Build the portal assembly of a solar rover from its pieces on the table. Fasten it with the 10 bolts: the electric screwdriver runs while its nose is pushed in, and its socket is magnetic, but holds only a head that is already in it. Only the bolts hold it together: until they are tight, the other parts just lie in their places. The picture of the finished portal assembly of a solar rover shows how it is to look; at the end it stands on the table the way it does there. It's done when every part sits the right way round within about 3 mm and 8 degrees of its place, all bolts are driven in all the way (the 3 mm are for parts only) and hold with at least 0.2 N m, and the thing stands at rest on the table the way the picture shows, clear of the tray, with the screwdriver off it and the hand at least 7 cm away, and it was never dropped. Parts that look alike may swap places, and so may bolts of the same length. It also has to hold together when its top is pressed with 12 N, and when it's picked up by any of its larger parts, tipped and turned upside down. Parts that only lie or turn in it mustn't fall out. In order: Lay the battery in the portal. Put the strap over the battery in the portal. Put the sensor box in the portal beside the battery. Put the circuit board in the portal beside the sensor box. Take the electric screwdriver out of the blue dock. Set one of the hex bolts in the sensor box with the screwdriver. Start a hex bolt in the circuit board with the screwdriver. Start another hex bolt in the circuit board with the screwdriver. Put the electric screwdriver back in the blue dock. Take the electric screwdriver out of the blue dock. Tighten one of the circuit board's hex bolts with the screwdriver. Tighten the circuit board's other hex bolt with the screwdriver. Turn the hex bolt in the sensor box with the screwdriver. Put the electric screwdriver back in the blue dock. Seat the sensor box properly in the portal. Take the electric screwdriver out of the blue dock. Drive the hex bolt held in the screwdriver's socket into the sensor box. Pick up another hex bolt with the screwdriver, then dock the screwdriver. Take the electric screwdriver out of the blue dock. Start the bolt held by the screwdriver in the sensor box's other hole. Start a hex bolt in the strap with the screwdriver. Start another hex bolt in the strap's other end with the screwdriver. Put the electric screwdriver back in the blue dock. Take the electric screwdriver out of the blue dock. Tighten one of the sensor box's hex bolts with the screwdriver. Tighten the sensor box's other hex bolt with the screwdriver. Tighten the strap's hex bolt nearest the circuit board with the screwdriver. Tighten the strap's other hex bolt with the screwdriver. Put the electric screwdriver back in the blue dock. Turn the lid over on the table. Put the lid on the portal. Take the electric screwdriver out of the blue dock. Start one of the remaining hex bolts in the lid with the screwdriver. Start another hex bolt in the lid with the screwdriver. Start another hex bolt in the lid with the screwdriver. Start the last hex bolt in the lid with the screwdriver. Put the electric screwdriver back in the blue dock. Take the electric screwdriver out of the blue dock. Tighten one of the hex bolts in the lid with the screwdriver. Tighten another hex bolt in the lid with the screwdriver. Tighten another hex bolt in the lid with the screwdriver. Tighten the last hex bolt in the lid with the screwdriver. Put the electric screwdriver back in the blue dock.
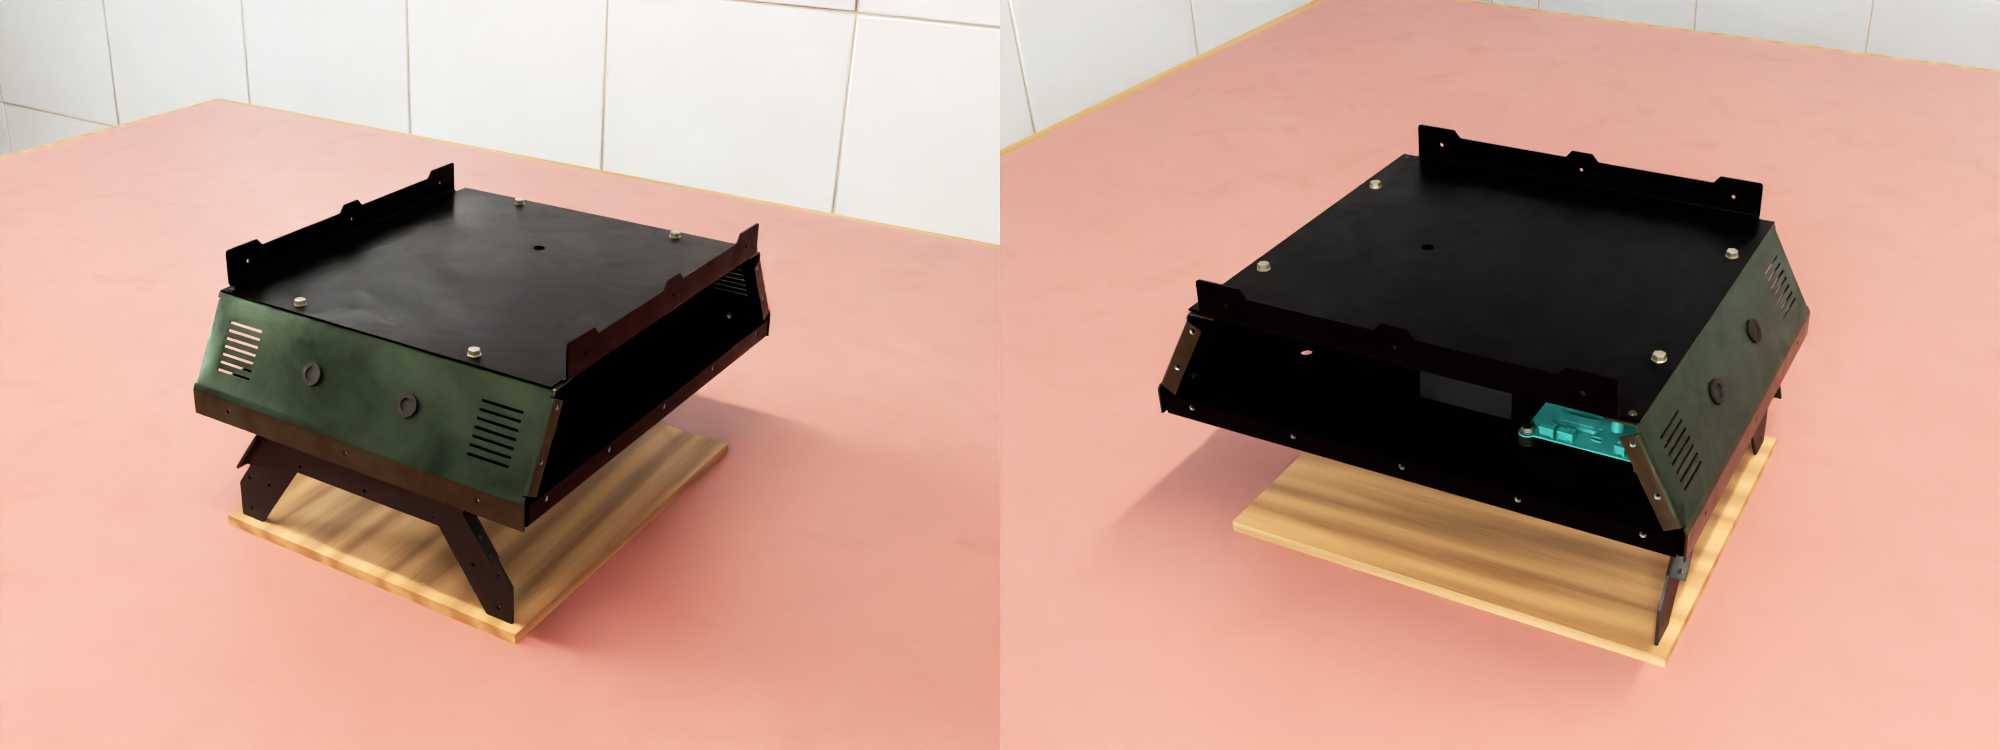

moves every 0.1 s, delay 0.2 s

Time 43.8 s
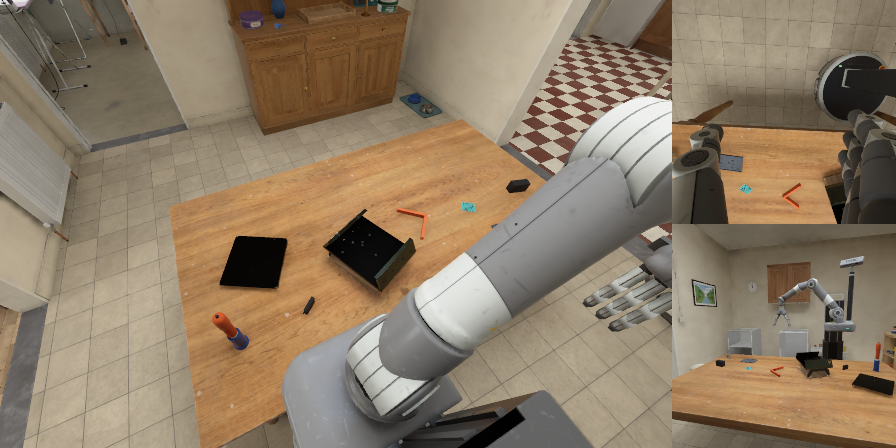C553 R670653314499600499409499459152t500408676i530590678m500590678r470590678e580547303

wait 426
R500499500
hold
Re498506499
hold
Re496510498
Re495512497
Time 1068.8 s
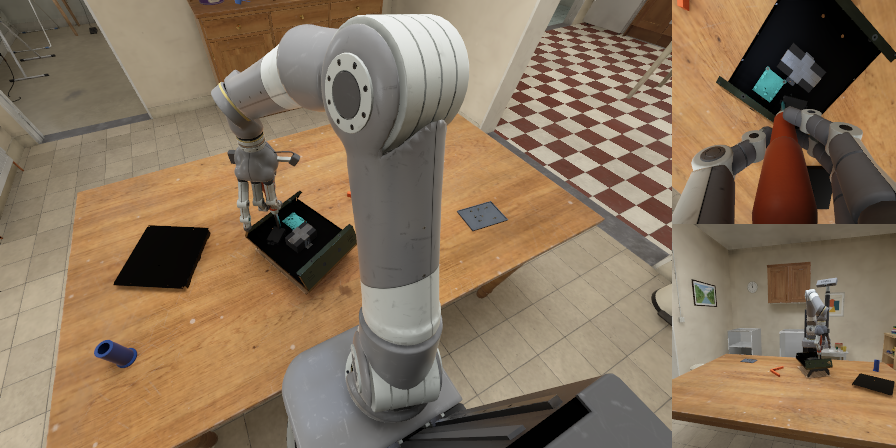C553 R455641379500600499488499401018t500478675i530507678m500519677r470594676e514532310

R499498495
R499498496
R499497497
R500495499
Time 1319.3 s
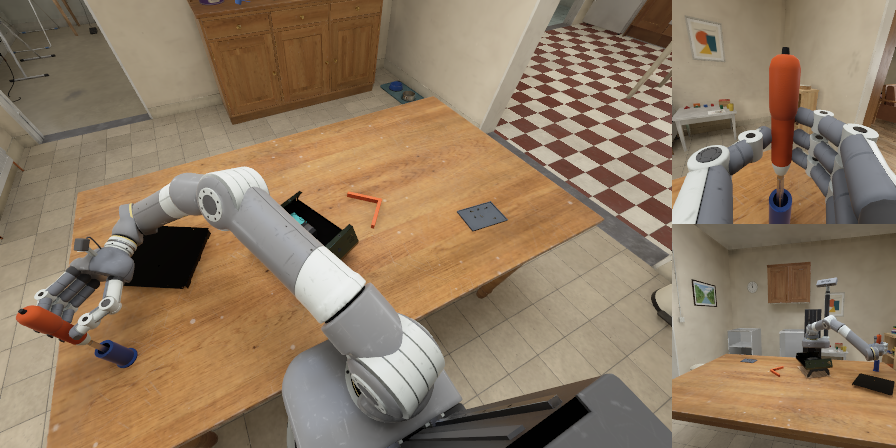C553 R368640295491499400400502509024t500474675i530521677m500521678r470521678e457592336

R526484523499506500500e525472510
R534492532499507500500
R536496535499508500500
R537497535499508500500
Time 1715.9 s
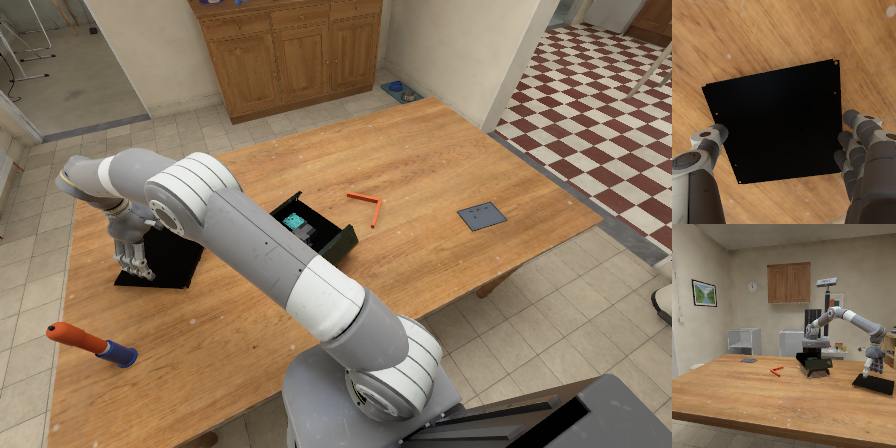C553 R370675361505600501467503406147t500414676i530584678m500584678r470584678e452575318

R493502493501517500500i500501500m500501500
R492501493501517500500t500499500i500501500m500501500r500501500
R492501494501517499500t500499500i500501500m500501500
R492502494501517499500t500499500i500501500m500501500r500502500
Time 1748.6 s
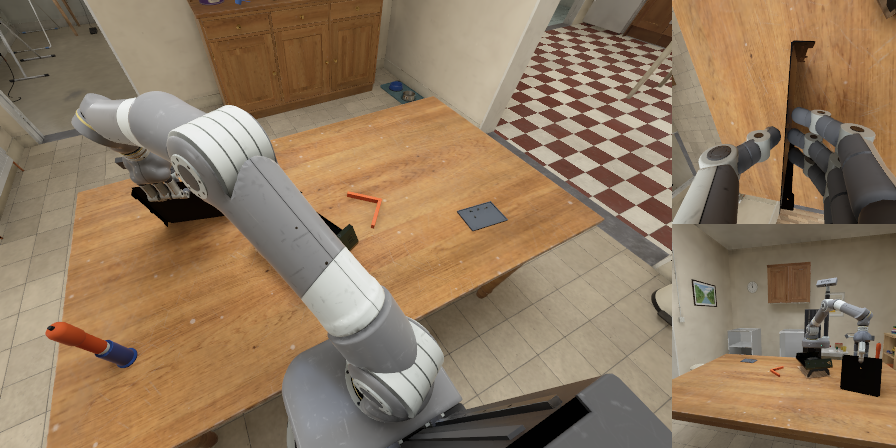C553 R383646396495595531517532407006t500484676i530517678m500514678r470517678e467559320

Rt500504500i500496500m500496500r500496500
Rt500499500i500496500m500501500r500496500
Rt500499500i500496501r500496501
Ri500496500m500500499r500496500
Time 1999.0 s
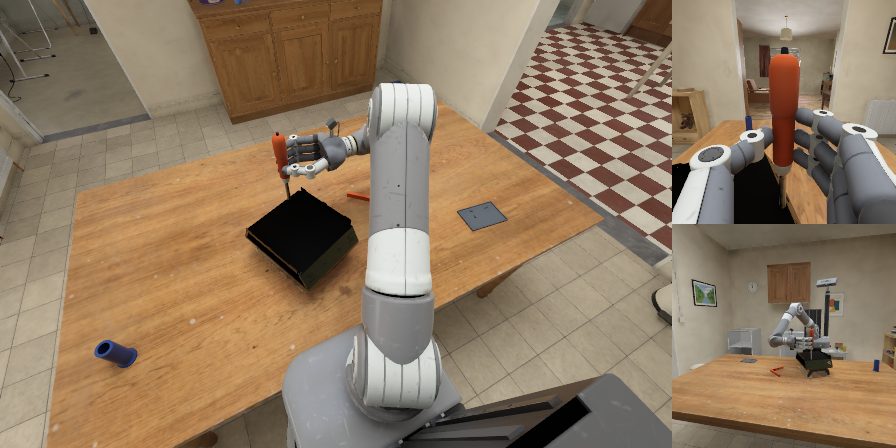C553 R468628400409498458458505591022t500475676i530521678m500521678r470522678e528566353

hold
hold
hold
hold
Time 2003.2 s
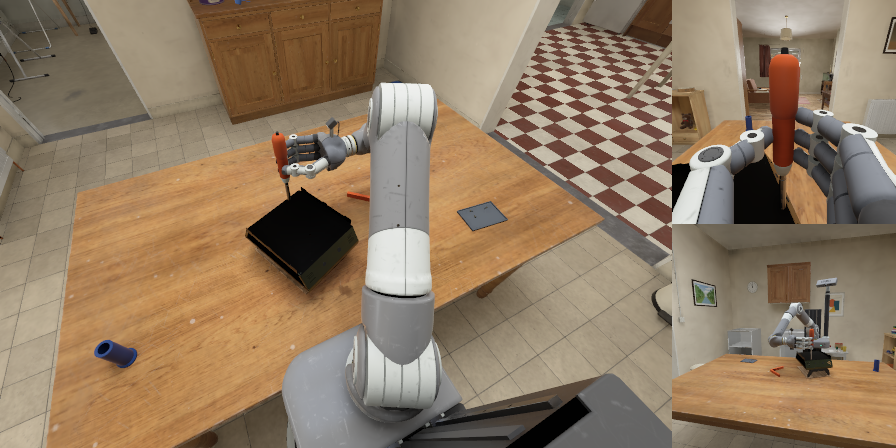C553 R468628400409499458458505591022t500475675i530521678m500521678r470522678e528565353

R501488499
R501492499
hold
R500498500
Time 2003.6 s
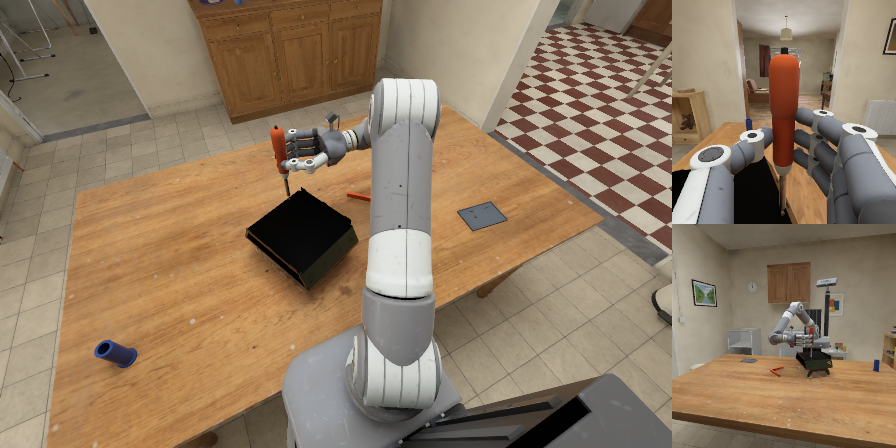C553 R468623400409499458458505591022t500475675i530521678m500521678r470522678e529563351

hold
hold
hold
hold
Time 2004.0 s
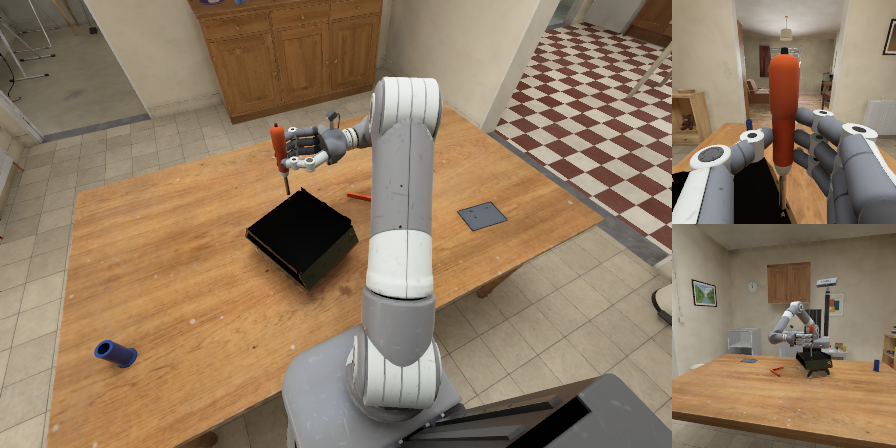C553 R468622400409499458458505591022t500475675i530521678m500521678r470522678e529562350

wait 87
R500497500
R501490499
R506484499500500498500
R518484498500500494500e503487490
R529488498500500491500
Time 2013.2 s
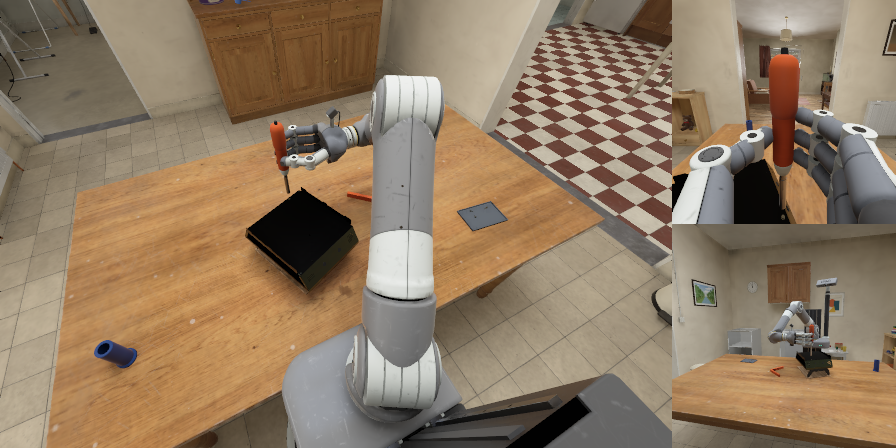C553 R469619399409499458458505591022t500475675i530521678m500521678r470522678e529561349

R539494497500500488500
R545500497501500486500
R546508497502501486500
R544515498502502487500
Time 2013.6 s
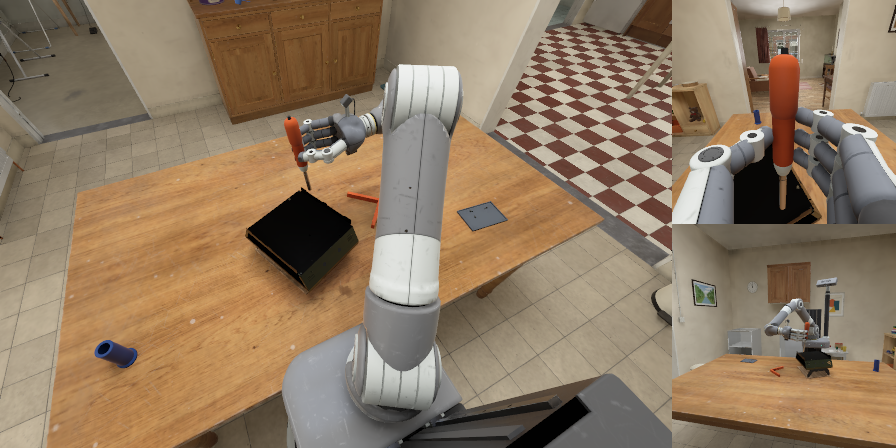C553 R486616398410517459460512591022t500475675i530521678m500521678r470522678e534554343

R542520499502502487500e506498497
R541521500503503487500
R540522500504504488500
R541522500504504488500
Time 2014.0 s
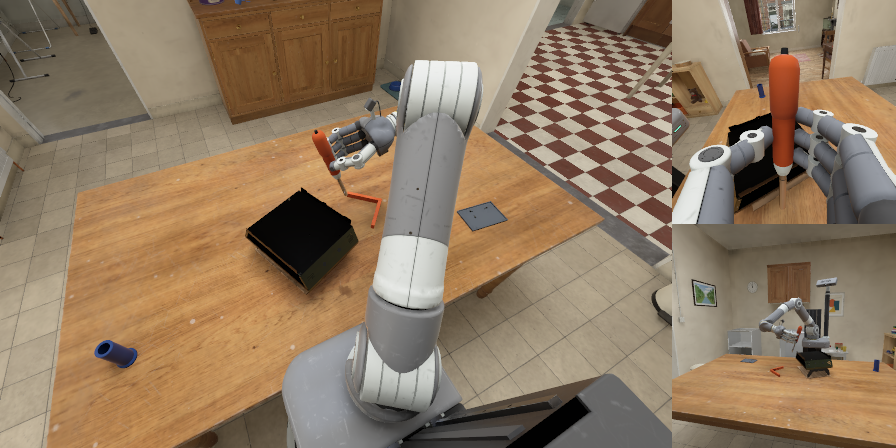C553 R503624398414533462466516593022t500475675i530521678m500521678r470522678e537553341

R542521503504505488500
R541519506505506488500
R542517506505507488500e501499499
R543515506506508489500
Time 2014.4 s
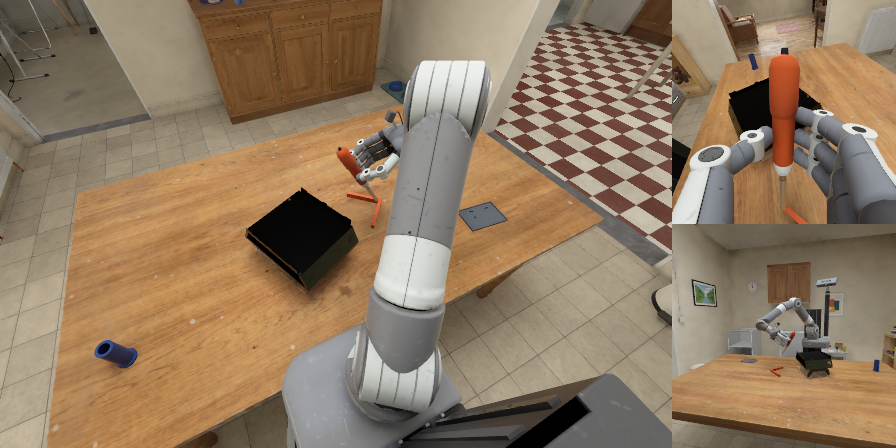C553 R522634399419551472476516596022t500476675i530521678m500521678r470522678e539552340

R543515507506508489500
R545515508506508489500
R545513509507509489500
R545512510508510490500
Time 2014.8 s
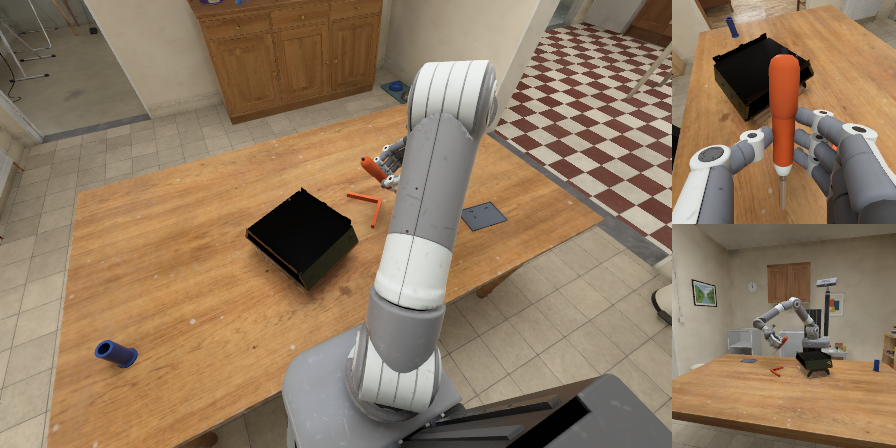C553 R541642402426566486490511599022t500476675i530521678m500521678r470522678e541552340

R544513509508510490500e503501500
R544515508507510491500
R543517508508510491500
R543520507508510491500
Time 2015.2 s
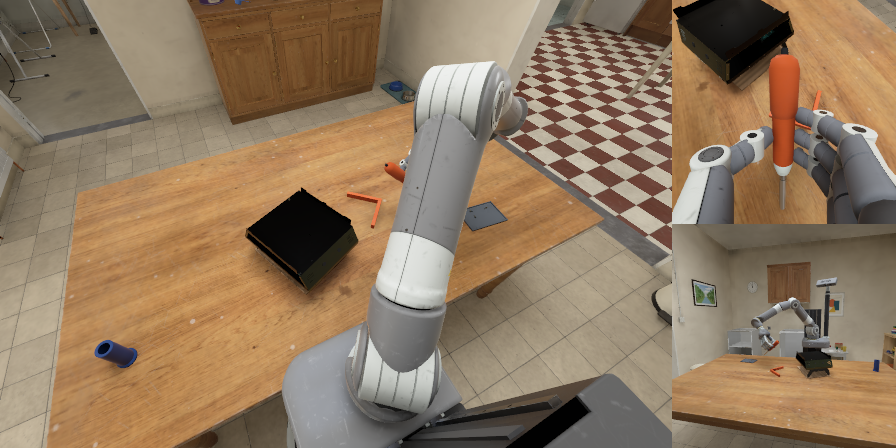C553 R562649407436577503505500600022t500476675i530521678m500521678r470522678e544553340

R542523507508510492500m500487495
R540524507508510493500
R536521506507509493500e506507505
R528519505506508494500
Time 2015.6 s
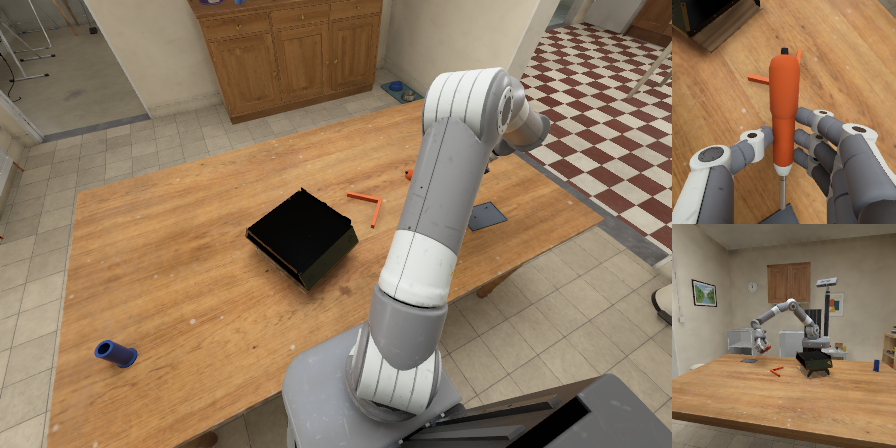C553 R581659411447582521519488597022t500475675i530521678m500521678r470522678e548555341

R516520503504505496500
R507520501502502498500
R501517501501501499500
R499513501
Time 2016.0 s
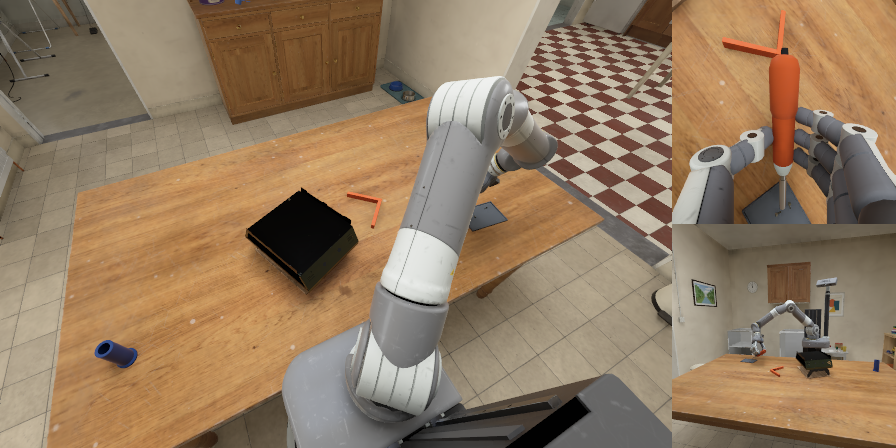C553 R592668412455584531527480594022t500475675i530521678m500521678r470522678e551559343

hold
R500500499
hold
hold
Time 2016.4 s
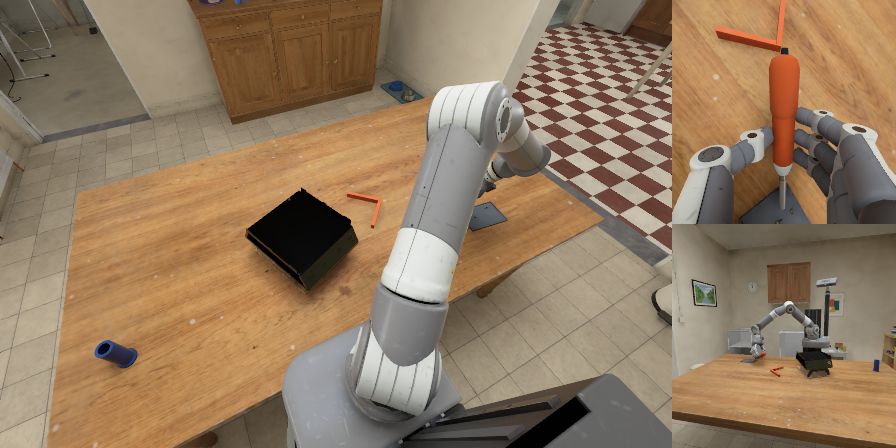C553 R592673413456584532528479594022t500475675i530521678m500521678r470522678e552562345

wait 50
R501499500
R506500502
R511502503500499500500
R512505502
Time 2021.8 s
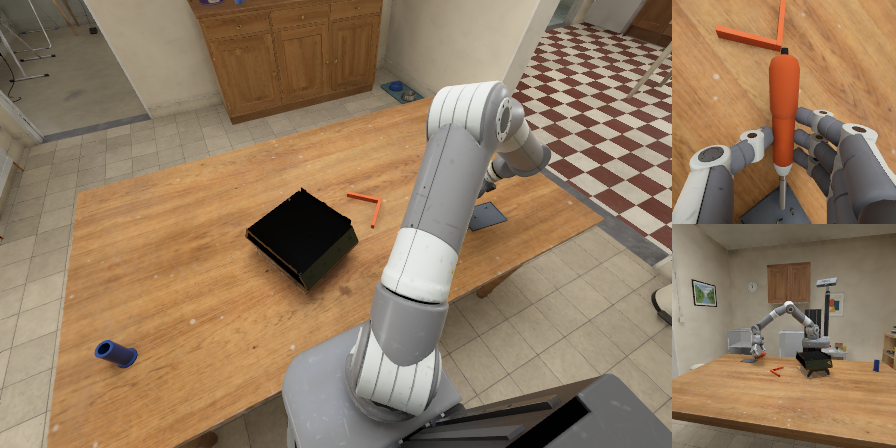C553 R593673413456584532528479594022t500475675i530521678m500521678r470522678e552562345

R509506501
R505504501501500500500
R503501502
R501499503
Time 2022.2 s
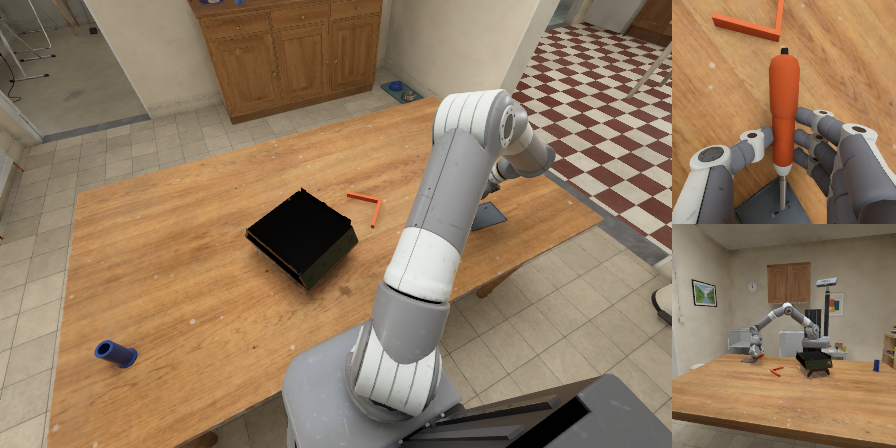C553 R597676414456584531527479594022t500475675i530521678m500521678r470522678e556565346

R500499504
R500499504
R499498503
R496495503
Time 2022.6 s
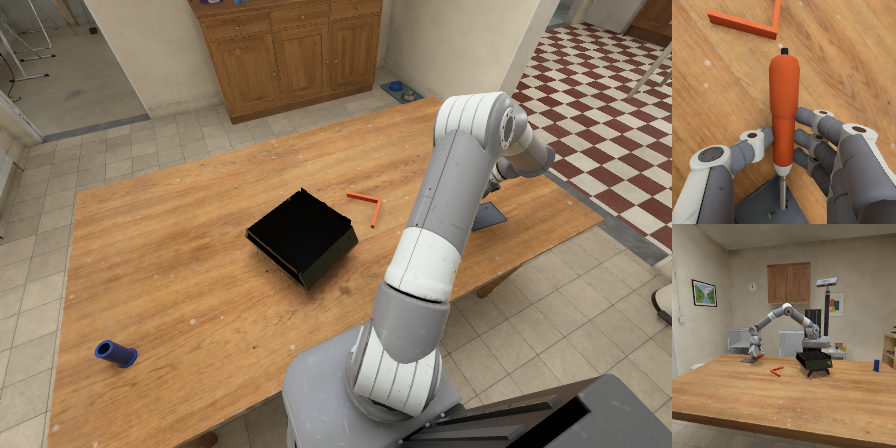C553 R598676415456584532527479594022t500475675i530521678m500521678r470522678e557567347

R494492503
R495493506500503500500
R497496509500507500500
R496499513500509500500
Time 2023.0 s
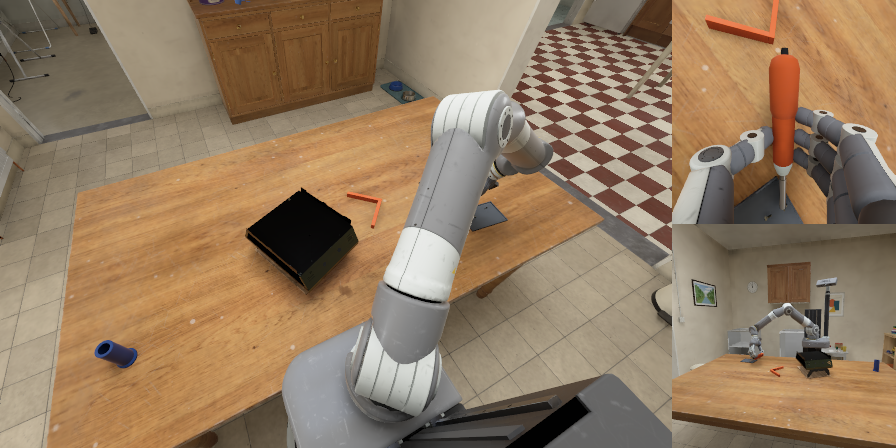C553 R596674417456584532527479594022t500475675i530521678m500521678r470522678e556566347

R496499515500511500500e487501506
R497499515500511500500
R496499514500510500500
R497498510500508500500
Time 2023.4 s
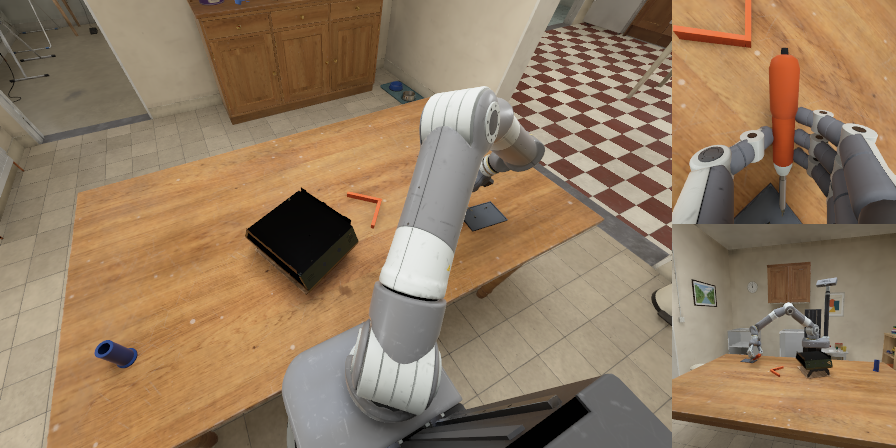C553 R595674423461584538541479589022t500475675i530521678m500521678r470522678e551566348

R498498506501505500500
R499498503501503500500
hold
hold
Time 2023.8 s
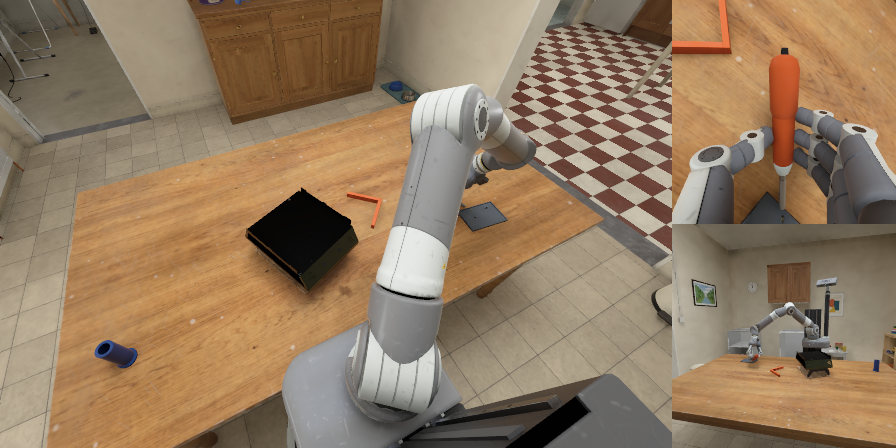C553 R594674428465584542550479584022t500475675i530521678m500521678r470522678e548566350

hold
hold
hold
hold
hold
hold
hold
hold
hold
hold
hold
hold
hold
hold
hold
hold
hold
hold
hold
hold
Rm500487496
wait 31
R501499500
R506499499500501500500
R512500498500503500500
R512502498
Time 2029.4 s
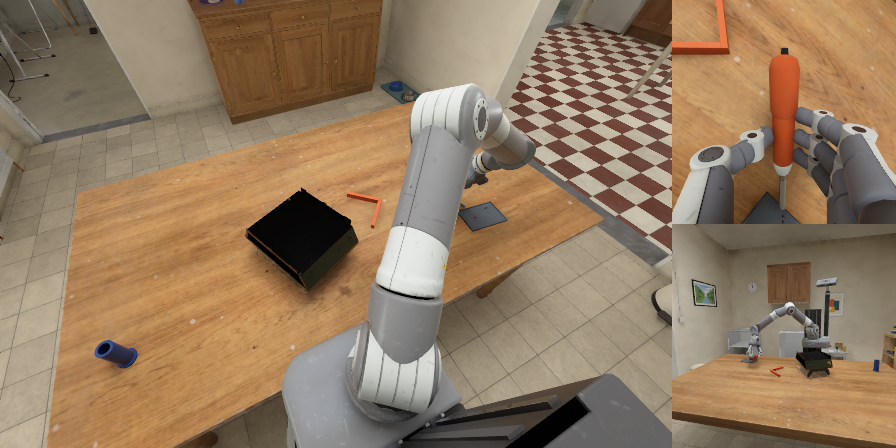C553 R594674428465584542551479584022t500475675i530521678m500521678r470522678e548566350

R509505498
R506504498
R506501498
R505499498
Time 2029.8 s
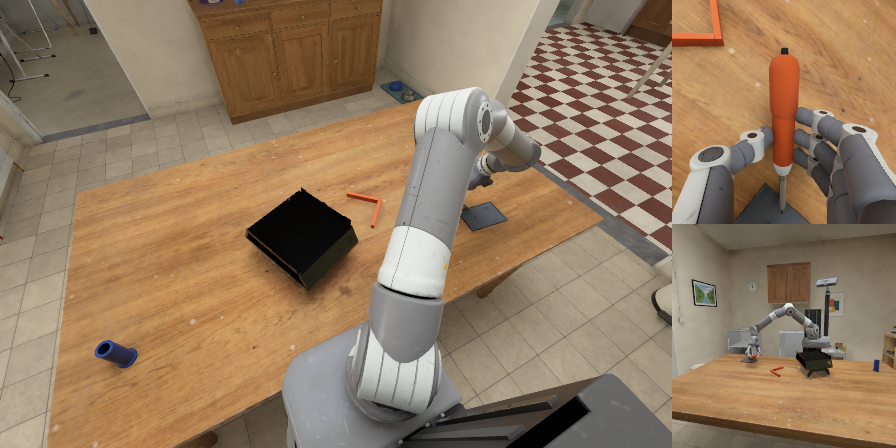C553 R599676427467584543553479582022t500475675i530521678m500521678r470522678e550568350

R504499498
R504498498
R504499498
R505499497
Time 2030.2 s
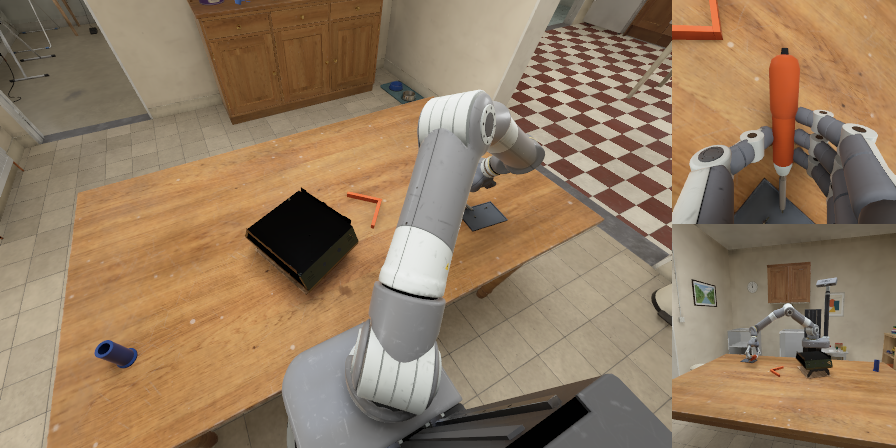C553 R601676426467584543553479582022t500475675i530521678m500521678r470522678e551568350

R505499497
R505498497
R505499497
R505499497
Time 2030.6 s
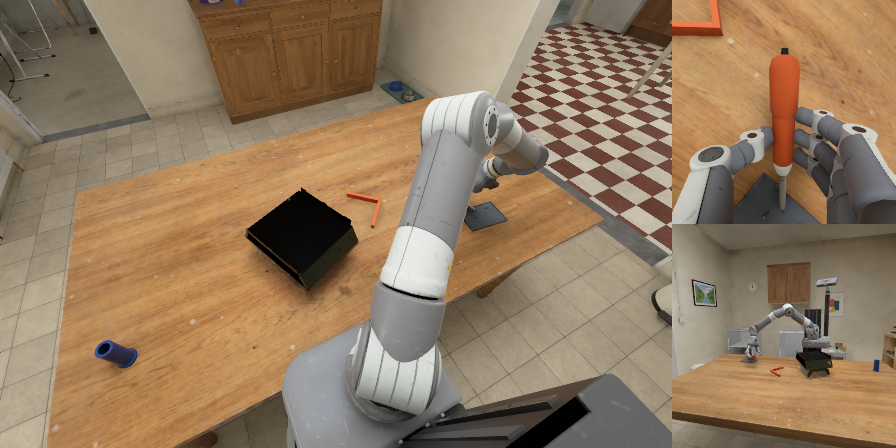C553 R603676425467584543553479582022t500475675i530521678m500521678r470522678e553568350

R504499497
R504499498
R504499498
R504499498
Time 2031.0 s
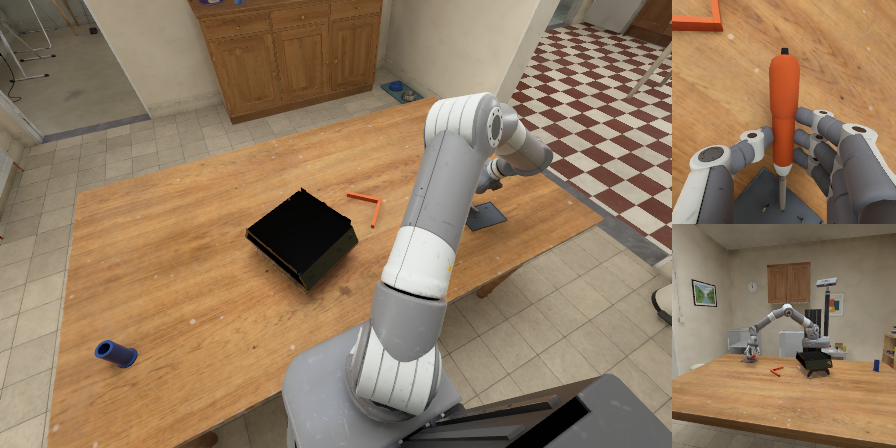C553 R605676424467584543553479582022t500475675i530521678m500521678r470522678e554569349

R504499498
R505499498
R505499497m500487495
R504499497
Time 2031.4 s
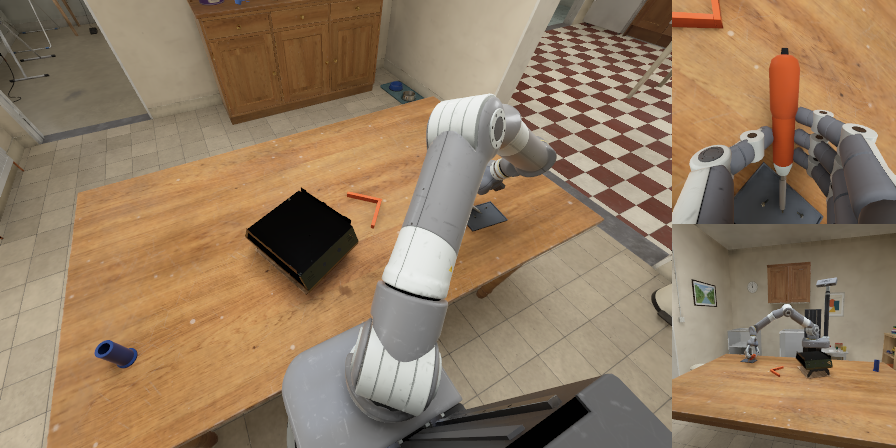C553 R607676423467584543553479582022t500475675i530521678m500521678r470522678e556569349

R504499498
R504499498
R504499498
R505498498
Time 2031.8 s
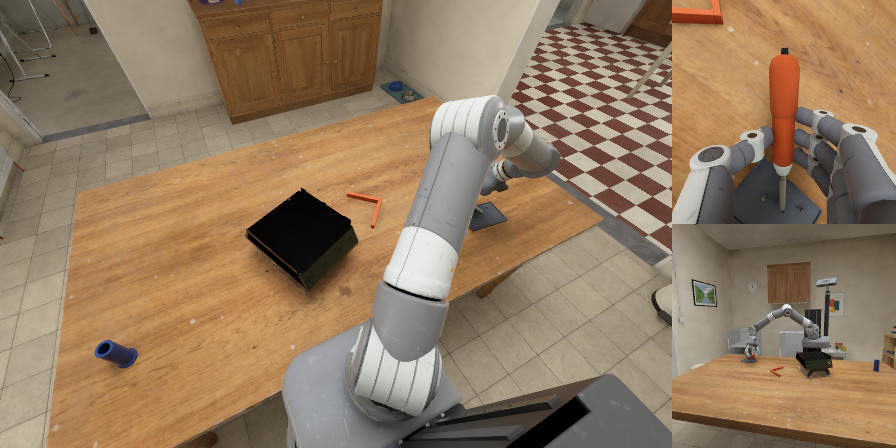C553 R609676422467584543553479582022t500475675i530521678m500521678r470522678e557570349

R505499498
R504499498
R504499498
R504499498
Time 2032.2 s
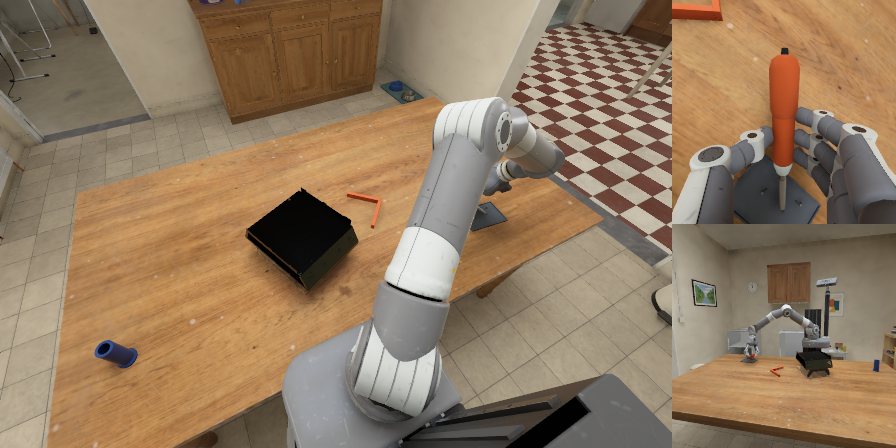C553 R611676422467584543553479582022t500475675i530521678m500521678r470522678e558570349

R504499497
R504499498
R504498498
R505498498
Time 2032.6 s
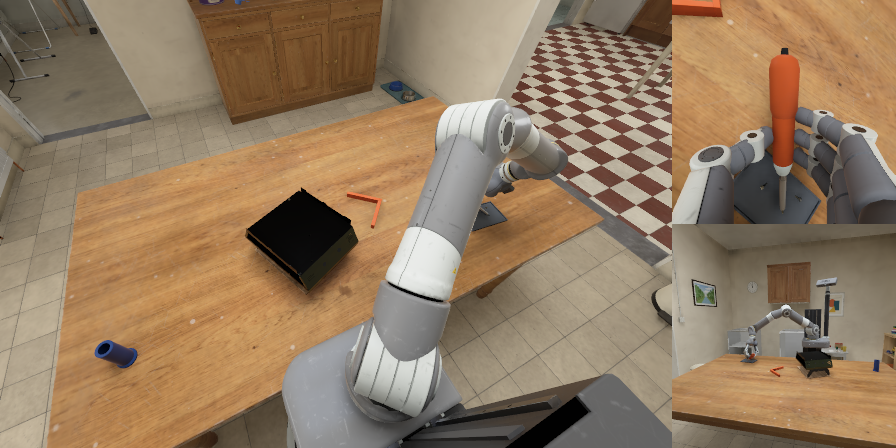C553 R613676421467584543553479582022t500475675i530521678m500521678r470522678e559571348

R505498498
R505499497
R504499497
R504499497
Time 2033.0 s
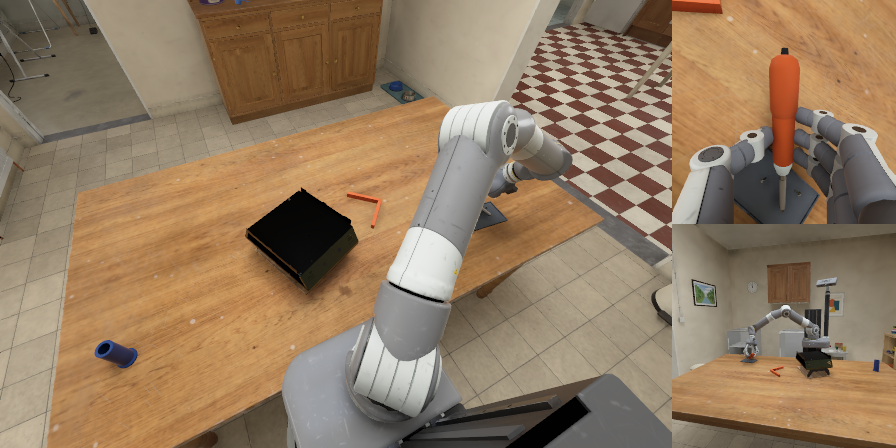C553 R615676420467584543553479582022t500475675i530521678m500521678r470522678e561571348

R505499497
R505499497
R504499497
R504499497
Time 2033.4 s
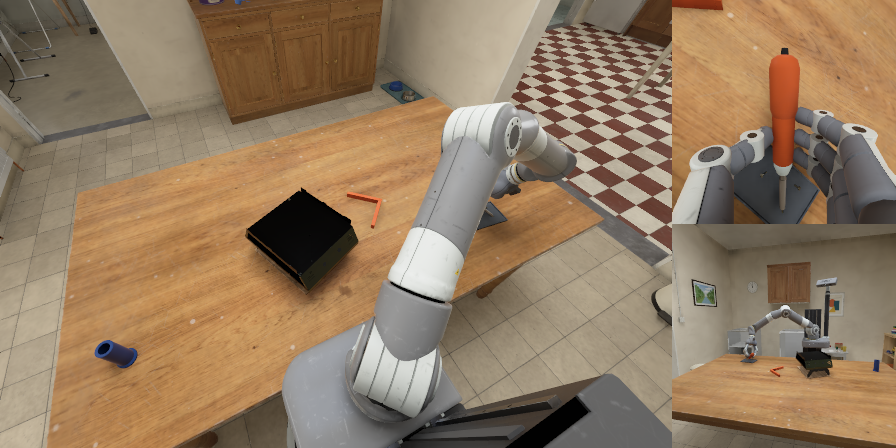C553 R617676419467584543553479582022t500475675i530521678m500521678r470522678e562572348

R505498498
R505498499
R504499499
R504499498
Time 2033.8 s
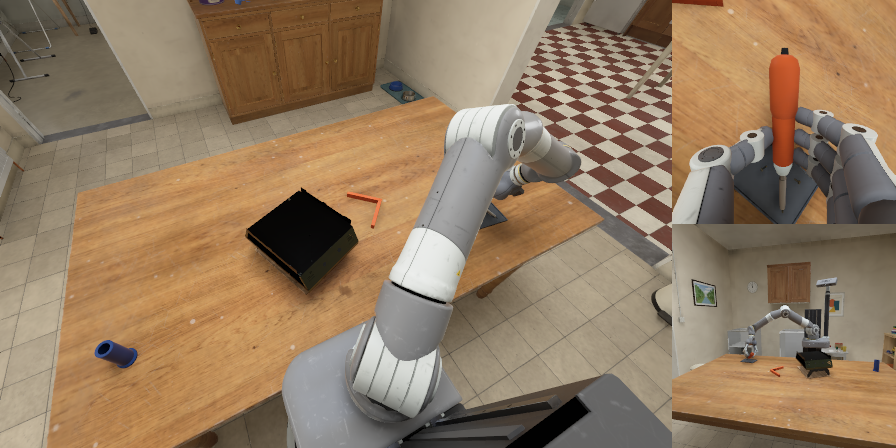C553 R619676418467584543553479582022t500475675i530521678m500521678r470522678e564572347

R505498499
R505499499
R504499498
R504499498
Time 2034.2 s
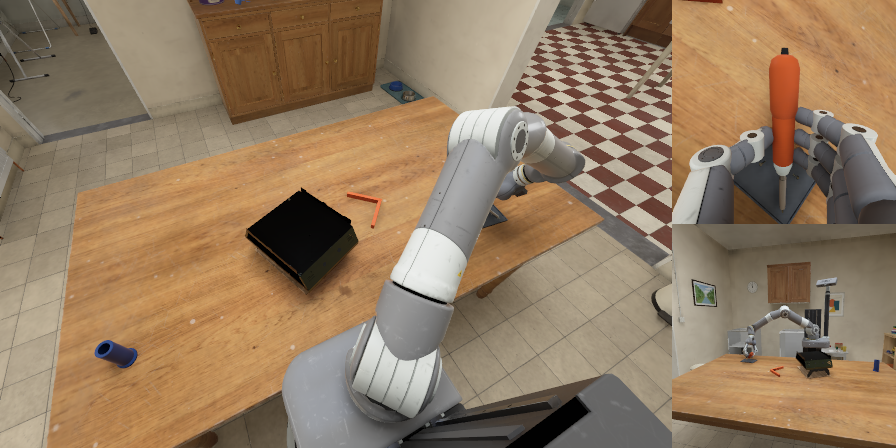C553 R621676417467584543553479582022t500475675i530521678m500521678r470522678e565573347

R503499498
R503499498
R503499498e499502502
R503499496500499500500
